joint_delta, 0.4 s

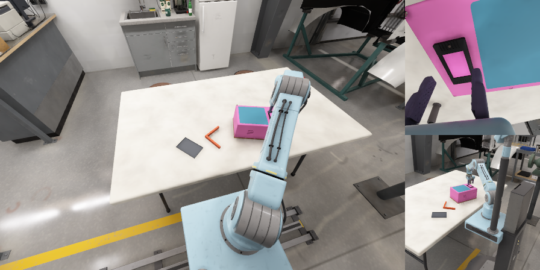R joints 37 60 -3 60 -16 70 -41, 582 -419 938, 0 0 -100, 33 94 0, 57. Torso joints 584. Base. Camera 14 166 1566, 61 -16 -78, -25 -97 0

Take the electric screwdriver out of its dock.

R504496498508504495506500
